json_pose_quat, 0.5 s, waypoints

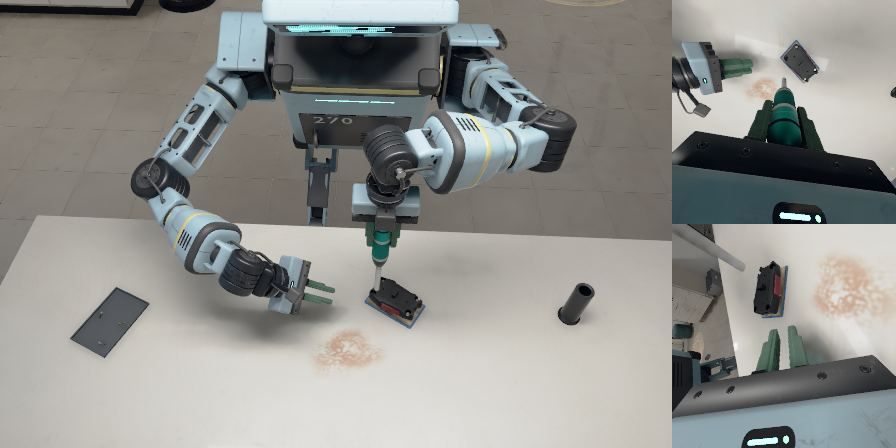R 515 -43 80, -19 76 -63, 85 -19 -49, 13. L 516 62 284, 1 0 -100, 0 100 0, 32. Base. Camera 1127 16 1073, -63 -4 -78, -6 100 0
{"right": {"position": [0.515, -0.043, 0.080], "rotation": [0.409, -0.758, -0.488, -0.139], "gripper": 0.013}, "left": {"position": [0.516, 0.062, 0.284], "rotation": [0.004, 0.000, 1.000, -0.001], "gripper": 0.032}, "base": [0.000, 0.000, 0.000]}

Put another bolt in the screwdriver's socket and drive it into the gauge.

{"right": {"position": [0.541, -0.156, 0.074], "rotation": [0.327, -0.926, -0.189, 0.013]}, "left": {"position": [0.528, 0.028, 0.287], "rotation": [0.006, 0.000, 1.000, -0.002], "gripper": 0.000}}
